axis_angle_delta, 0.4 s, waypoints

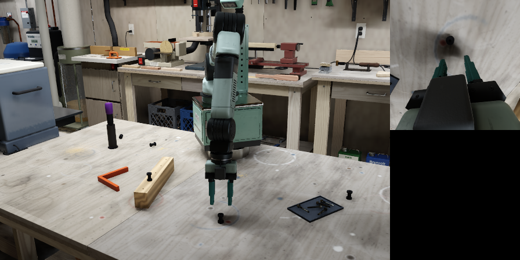R 502 -166 46, 16 -6 -99, -34 -94 0, 44. Camera 1541 -449 627, -93 19 -31, 21 98 -3

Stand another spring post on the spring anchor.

position: 4.8 -1.5 0.3; rotation: 0.37 0.93 -0.01 9.5
